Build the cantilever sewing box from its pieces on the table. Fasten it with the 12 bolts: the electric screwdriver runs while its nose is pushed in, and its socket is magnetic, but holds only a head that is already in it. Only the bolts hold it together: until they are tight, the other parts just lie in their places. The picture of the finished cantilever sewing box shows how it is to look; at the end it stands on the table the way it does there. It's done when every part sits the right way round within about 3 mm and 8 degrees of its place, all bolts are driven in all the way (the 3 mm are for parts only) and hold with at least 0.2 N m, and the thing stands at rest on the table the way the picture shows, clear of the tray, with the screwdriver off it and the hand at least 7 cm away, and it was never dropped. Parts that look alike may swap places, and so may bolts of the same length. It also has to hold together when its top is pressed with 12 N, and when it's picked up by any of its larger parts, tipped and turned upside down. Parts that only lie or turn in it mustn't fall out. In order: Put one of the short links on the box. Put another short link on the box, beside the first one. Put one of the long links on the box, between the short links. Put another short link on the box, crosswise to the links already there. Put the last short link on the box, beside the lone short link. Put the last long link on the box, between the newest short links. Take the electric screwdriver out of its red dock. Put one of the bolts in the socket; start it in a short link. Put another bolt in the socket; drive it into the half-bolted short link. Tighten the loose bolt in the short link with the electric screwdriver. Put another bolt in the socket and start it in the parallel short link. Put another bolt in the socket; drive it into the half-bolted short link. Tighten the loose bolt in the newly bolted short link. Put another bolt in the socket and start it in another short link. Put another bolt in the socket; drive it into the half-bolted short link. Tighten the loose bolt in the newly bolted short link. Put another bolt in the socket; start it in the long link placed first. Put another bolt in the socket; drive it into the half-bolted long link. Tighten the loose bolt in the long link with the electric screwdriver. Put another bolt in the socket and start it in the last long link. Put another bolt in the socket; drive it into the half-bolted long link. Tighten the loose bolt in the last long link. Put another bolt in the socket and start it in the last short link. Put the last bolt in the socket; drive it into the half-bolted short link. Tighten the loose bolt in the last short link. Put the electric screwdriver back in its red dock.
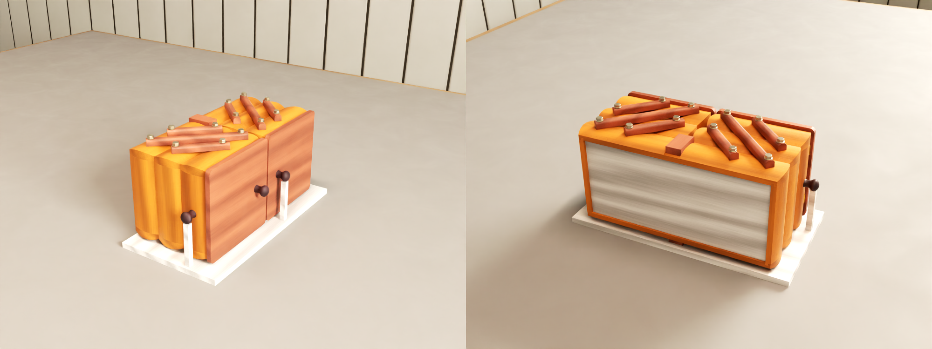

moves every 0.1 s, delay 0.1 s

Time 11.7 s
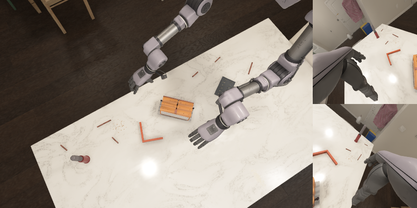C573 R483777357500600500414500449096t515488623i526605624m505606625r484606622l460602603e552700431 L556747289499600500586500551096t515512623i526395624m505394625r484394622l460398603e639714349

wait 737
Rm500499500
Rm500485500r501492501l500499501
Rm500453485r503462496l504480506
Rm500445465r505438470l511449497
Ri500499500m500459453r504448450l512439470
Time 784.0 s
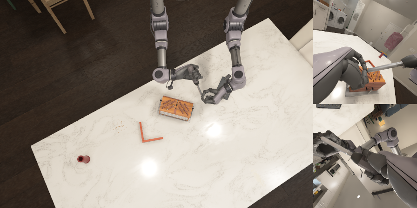C573 R561749355572464440567511574000t563597578i520534577m505529563r490529560l473540571e508752443 L566789347410540518520500598000t516459607i521448609m505456568r488459560l473461554e610753441

hold
hold
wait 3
L500500499m500500499r500499500
Lt502497499m500500498r500499499l500499499
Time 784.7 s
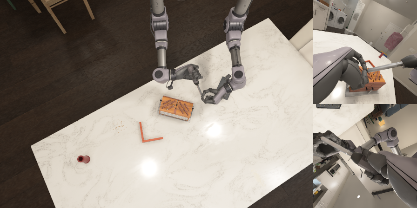C573 R561749355572464440567511574000t563597578i520534577m505529563r490529560l473540571e508752443 L566789347410540518520500598000t516459607i521448609m505456568r488459560l473461554e610753441

Lt502498499i500503498
L500501500
Lt501498500i500502499
L501502499t501499500m500500501
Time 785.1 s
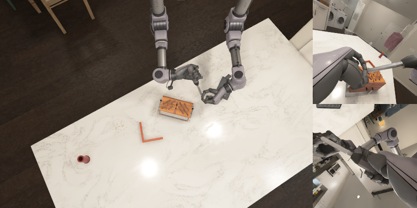C573 R561749355572464440567511574000t563597578i520534577m505529563r490529560l473540571e508752443 L566789347410540518520500598000t516459608i521448609m505456566r488458559l472461553e610753441

L501502499r500500501l500501501
L501502499m500500502
L501502499r500501501
L502502499r500501501l500500501
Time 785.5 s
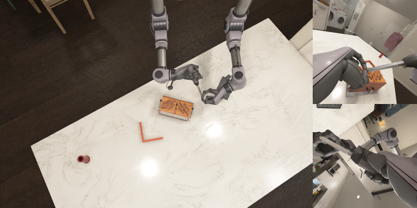C573 R561749355572464440567512573000t563597578i520534577m505529563r490529560l473540571e508752443 L567790347410540518520500598000t517459608i521447609m505456567r488458560l473461554e610753441

L502502498t500499500
Lm500500501
hold
hold
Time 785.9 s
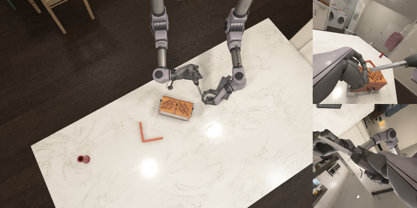C573 R561749355572464440567512573000t563597578i520534577m505529563r490529560l473540571e508752443 L567791346410540518520500598000t517460608i521448609m505456568r489459560l473461555e611753440

Lr500500501
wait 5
Lt500499499
Li500501499
hold
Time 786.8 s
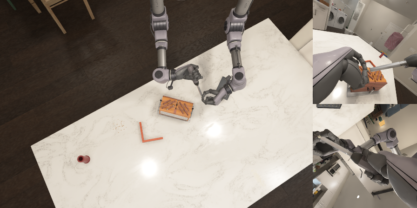C573 R561749355572464440567512573000t563597578i520534577m505529563r490529560l473540571e508752443 L567791346410540518520500598000t516460608i521448609m505456569r489459561l473461555e611753440

hold
Li500502499
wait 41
L500499500t500496499i500503498
L499498501499500501500r500500499
L499498501
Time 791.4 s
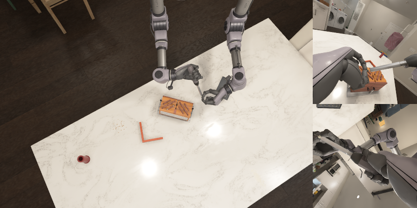C573 R561749355572464440567512573000t563597578i520534577m505529563r490529560l473540571e508752443 L567790346410540518520500598000t516460608i521448609m505456569r489459561l473461555e611753440

L499498501499500501500m500500499
L499498500499500500500i500504498
L499498500
L499498501
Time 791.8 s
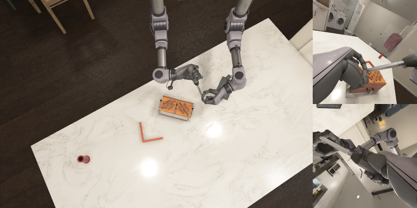C573 R561749355572464441567512574000t563597578i520534577m505529563r490529560l473540571e508752443 L567790347410539517519502598000t516459608i521447609m505456568r489459561l473461555e611753441

L499498501
L499499501499499501500
L499500501499498502500
L499500501500500500500
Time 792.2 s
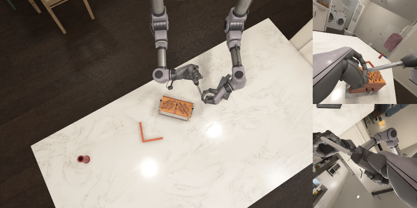C573 R561749355572464441567512574000t563597578i520534577m505529563r490529560l473540571e508752443 L566789347410539516519503598000t516459608i521448609m505456568r489459561l473461555e611753441

L499500501502504498500
L499499500i500505497
L499498500500500500500
hold
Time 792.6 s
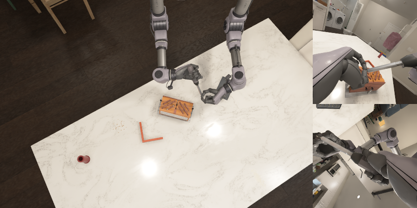C573 R561749355572464440567511574000t563597578i520534577m505529563r490529560l473540571e508752443 L566789347410540519521501598000t515459608i521448609m505456568r489459561l473461555e610753441

hold
hold
hold
hold
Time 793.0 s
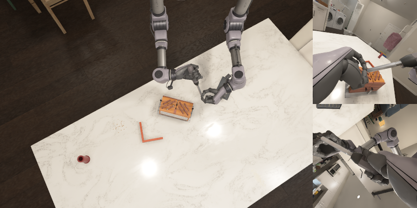C573 R561749355572464440567512574000t563597578i520534577m505529563r490529560l473540571e508752443 L566789347410540518520502598000t515459608i521448609m505456568r489459561l473461555e610753441

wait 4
Ll500500499
Lm500500499r500499499
L500500499m500500498r500499498l500499498
L500501499i500504498
L501501499t502498499
Ri500500495 L501501499i500503498
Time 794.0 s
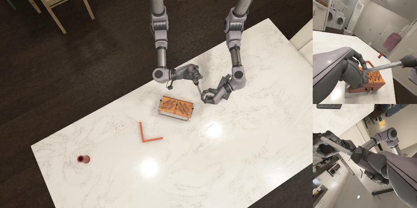C573 R561750355572464440567512573000t563597578i520534577m505529563r490529560l473540571e508752443 L566789347410539518520502598000t515459608i521448609m505456566r488458559l472460553e610753441

L501501498t501498499m500500501r500500501l500501501
L501502498
L501502498t500498499m500500502
L502502498i500502498r500501501l500500501
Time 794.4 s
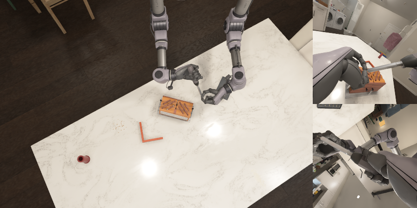C573 R561750355572464441567512573000t564597578i520533577m505529563r490529560l473540571e508752443 L566789347410539518520502598000t516459608i521448609m505456567r488458559l473461554e611753440

L502502498
L501502499
Lr500500501
L500501500m500500501
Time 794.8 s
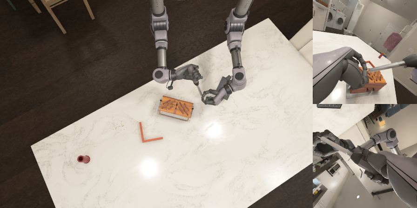C573 R561749355572464441567512573000t564597578i520534577m505529563r490529560l473540571e508752443 L567790346410540518520502598000t516459608i521448609m505456568r489459560l473461555e611753439

Ll500500501
hold
hold
Li500502499
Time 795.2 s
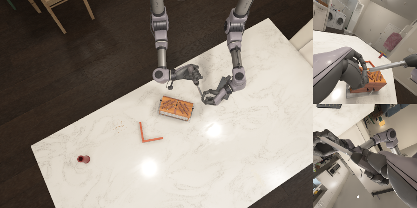C573 R561749355572464441567512573000t563597578i520533577m505529563r490529560l473540571e508752443 L567790346410540518520502598000t516459608i521448609m505456569r489459561l473461555e611753439

R500499500501500500500
hold
hold
hold
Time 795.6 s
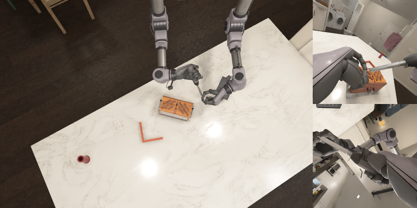C573 R561749355572464440567511573000t564597578i520533577m505529563r490529560l473540571e508752443 L567790346410540518520502598000t516459608i521448609m505456569r489459561l473461556e611753439

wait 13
L500501500500499500500t500499500i500501500
L501501499t500501500i500501500
L504501499i500499500
L508500498i500498500
